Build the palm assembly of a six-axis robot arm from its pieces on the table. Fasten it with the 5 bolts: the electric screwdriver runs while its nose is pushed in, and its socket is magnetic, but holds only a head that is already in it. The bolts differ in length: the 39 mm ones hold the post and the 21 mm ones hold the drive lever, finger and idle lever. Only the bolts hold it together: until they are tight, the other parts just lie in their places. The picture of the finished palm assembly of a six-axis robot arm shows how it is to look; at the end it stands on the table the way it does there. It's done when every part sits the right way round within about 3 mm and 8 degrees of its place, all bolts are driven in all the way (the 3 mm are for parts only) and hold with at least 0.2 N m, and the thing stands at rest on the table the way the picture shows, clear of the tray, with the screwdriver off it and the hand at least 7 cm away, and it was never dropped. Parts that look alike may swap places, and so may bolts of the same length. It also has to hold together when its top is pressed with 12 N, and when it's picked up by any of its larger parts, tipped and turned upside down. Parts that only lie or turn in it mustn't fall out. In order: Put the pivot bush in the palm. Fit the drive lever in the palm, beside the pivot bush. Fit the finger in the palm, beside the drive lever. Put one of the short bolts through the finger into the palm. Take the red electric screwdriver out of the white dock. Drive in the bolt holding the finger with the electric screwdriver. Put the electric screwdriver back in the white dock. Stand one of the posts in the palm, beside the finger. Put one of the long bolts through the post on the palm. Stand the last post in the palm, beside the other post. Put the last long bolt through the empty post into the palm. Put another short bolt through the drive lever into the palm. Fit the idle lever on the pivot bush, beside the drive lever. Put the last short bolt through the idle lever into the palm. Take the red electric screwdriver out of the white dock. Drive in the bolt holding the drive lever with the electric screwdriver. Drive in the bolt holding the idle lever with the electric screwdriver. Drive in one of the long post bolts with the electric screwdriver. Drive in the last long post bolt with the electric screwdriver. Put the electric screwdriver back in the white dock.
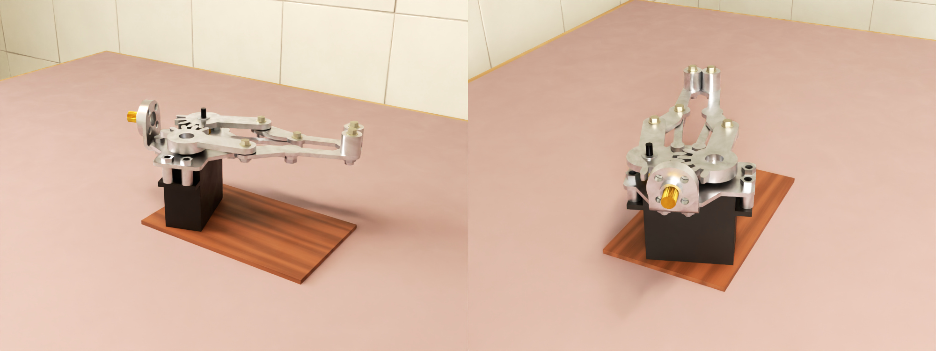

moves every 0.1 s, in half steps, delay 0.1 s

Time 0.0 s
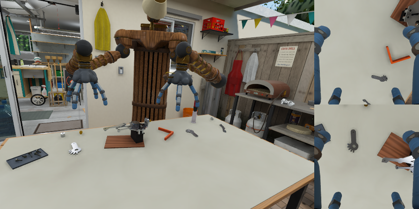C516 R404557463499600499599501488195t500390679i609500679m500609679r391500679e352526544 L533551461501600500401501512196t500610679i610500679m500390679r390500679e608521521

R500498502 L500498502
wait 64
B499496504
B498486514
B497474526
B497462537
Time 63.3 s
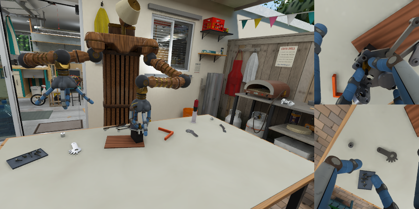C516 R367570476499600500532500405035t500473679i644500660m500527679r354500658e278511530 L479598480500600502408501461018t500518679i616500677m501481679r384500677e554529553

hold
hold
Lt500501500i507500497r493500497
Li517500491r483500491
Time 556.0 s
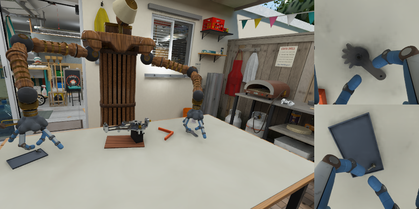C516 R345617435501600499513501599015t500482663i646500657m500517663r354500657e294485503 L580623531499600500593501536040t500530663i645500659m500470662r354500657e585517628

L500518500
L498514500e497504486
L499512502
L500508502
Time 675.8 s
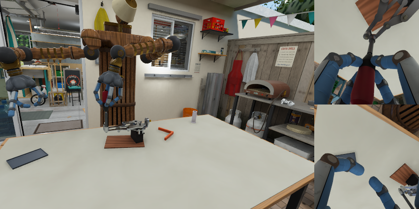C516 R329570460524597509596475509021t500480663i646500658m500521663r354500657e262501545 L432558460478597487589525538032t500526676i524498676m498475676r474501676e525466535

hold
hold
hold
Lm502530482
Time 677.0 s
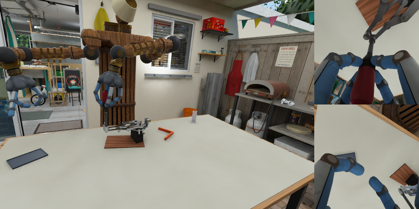C516 R329570460524597509596475509021t500480663i646500658m500521663r354500657e262501545 L432558460478597487589525538032t500526676i524498676m498475676r474502677e525466535

L499436502t500479488i471501481m502530482
L501468504m502529482
Le493498498
hold
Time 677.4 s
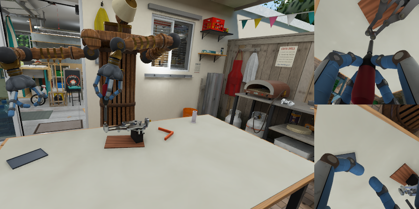C516 R329570460524597509596475509021t500480663i646500658m500521663r354500657e262501545 L432548461478597487589525538032t500527677i524499676m498476676r474502677e525462536

Lm501529482
hold
Lt500478487
hold
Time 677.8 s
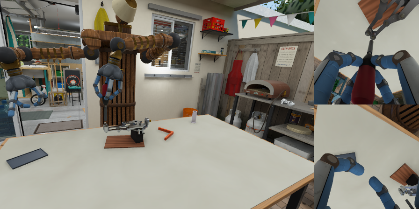C516 R329570460524597509596475509021t500480663i646500658m500521663r354500657e262501545 L432548460478597488589525538032t500527677i524499676m498476676r474502677e525461536

hold
hold
hold
hold
hold
hold
Lm501529483
hold
hold
Lr531498481
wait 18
Lm501528483
hold
hold
hold
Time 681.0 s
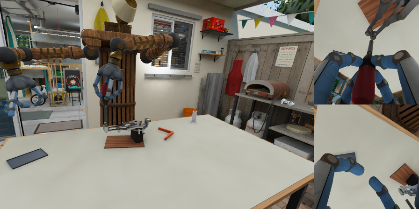C516 R329570460524597509596475509021t500480663i646500658m500521663r354500657e262501545 L432548460478597488589525538032t500527677i524499676m498476676r474502677e525461536

hold
hold
hold
hold
hold
hold
hold
hold
hold
hold
hold
hold
hold
hold
hold
hold
Lt500477486
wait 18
L500492506
L493484514501500498500
L486486520501500496500
L485504520501500496500
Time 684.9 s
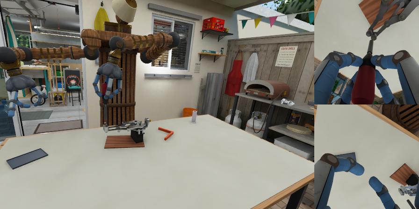C516 R329570460524597509596475509021t500480663i646500658m500521663r354500657e262501545 L430547462479597488589524538032t500527677i524499676m498476676r474502677e524460536

L488518519
L497510511502500500500
hold
L503496503
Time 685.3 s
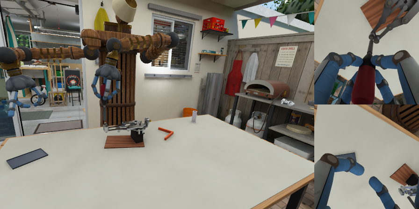C516 R329570460524597509596475509021t500480663i646500658m500521663r354500657e262501545 L428550464481598489590522538032t500527677i524499676m498476676r474502677e522460535

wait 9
Lr530497482
hold
hold
hold
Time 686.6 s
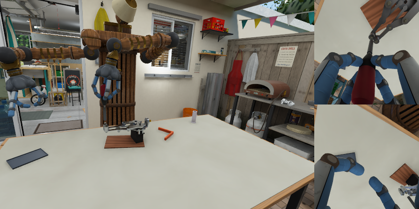C516 R329570460524597509596475509021t500480663i646500658m500521663r354500657e262501545 L428550465481598489590522538032t500526677i524499676m498476676r474502677e522461535

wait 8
Lm501528484
hold
hold
L501498504
L500504508m501528483e495500497
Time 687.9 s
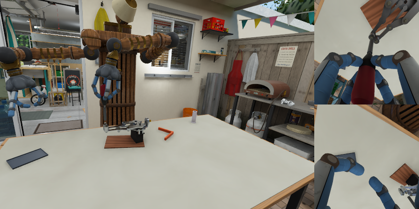C516 R329570460524597509596475509021t500480663i646500658m500521663r354500657e262501545 L428550465481598489590522538032t500526677i524498676m498475676r474502677e522461535

L501508512498500500500
L501508512
L502508508
L503506505
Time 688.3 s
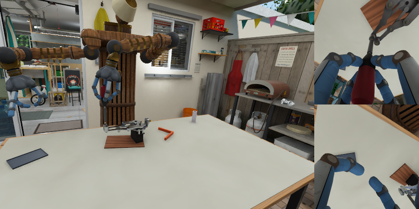C516 R329570460524597509596475509021t500480663i646500658m500521663r354500657e262501545 L428552466481597489590522538032t500526677i524498676m498475676r474502677e523460536

L503502503
L503500503
L501500504
L501502504
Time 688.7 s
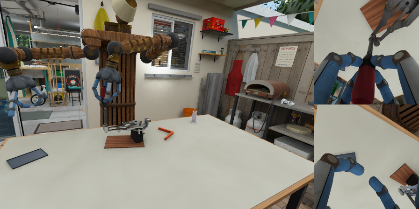C516 R329570460524597509596475509021t500480663i646500658m500521663r354500657e262501545 L428554466481597489590522538032t500526677i524498676m498475676r474502677e523461535

L500502502
L502504501
L501506504
L501508504
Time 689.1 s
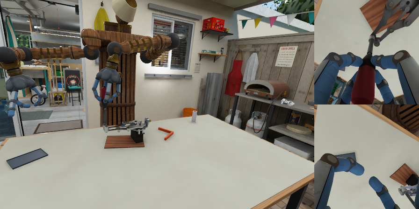C516 R329570460524597509596475509021t500480663i646500658m500521663r354500657e262501545 L428555466481597488590522538031t500526677i524498676m498475676r474502677e523462535

L503510503
L503508503
L501504504
L501506504m502528483
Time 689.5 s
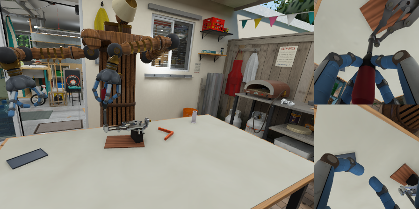C516 R329570460524597509596475509021t500480663i646500658m500521663r354500657e262501545 L428556466481597488590522538031t500526676i523498676m497475676r474502677e523463535

L501508504
L503508503
L503510503
L503512503e493506496
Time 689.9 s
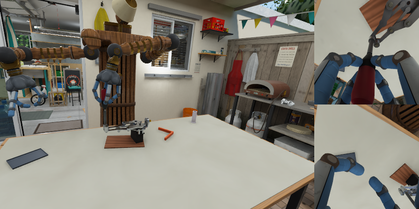C516 R329570460524597509596475509021t500480663i646500658m500521663r354500657e262501545 L428557466481597488590522538031t500526676i524498676m498475676r474502677e523463535

L503512503
L503514503
L503516503
Lm502529483
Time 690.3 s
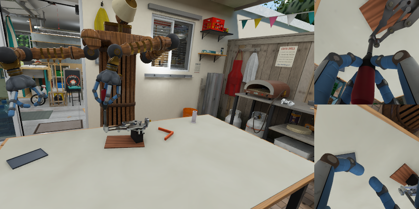C516 R329570460524597508596475509021t500480663i646500658m500521663r354500657e262501545 L428557466481597488590523538031t500526676i523498676m497475676r474501677e523463535

L503516505
hold
L503516503
L503516503
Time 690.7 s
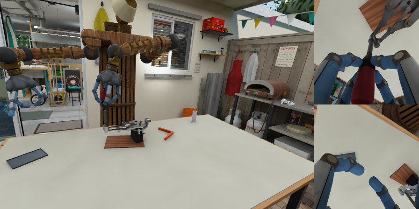C516 R329570460524597509596475509021t500480663i646500658m500521663r354500657e262501545 L428557466481597488590523538031t500526676i523498676m497475676r474501677e523463535

Li471503482
L503516505
hold
hold
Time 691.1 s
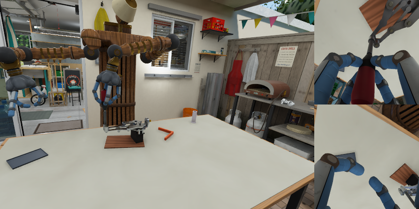C516 R329570460524597509596475509021t500480663i646500658m500521663r354500657e262501545 L428558466481597488590523538031t500526676i523498676m497475676r474501677e523464535

hold
hold
hold
hold
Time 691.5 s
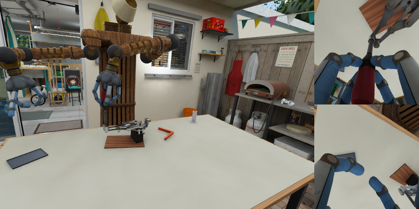C516 R329570460524597509596475509021t500480663i646500658m500521663r354500657e262501545 L429558466481597488590523538031t500526676i523498676m497475676r474501677e523464535

hold
hold
L501512504
hold
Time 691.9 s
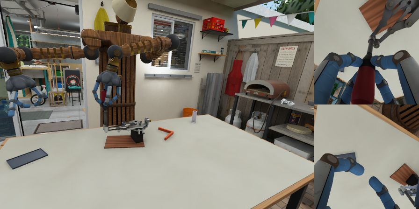C516 R329570460524597509596475509021t500480663i646500658m500521663r354500657e262501545 L429558466481597488590523538031t500526676i523498676m497475676r474501677e523464535

Lm503529483r531496481
Li473506483m507529483
Li472504482m504529483
hold
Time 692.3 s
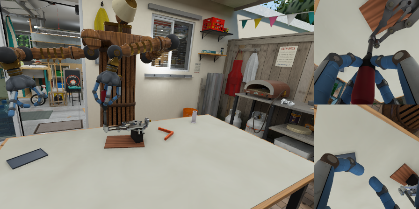C516 R329570460524597509596475509021t500480663i646500658m500521663r354500657e262501545 L428558466481597488590522538031t500526676i523498676m497475676r474501677e523464535

hold
L503508503
L503474505
L501432506e498468507
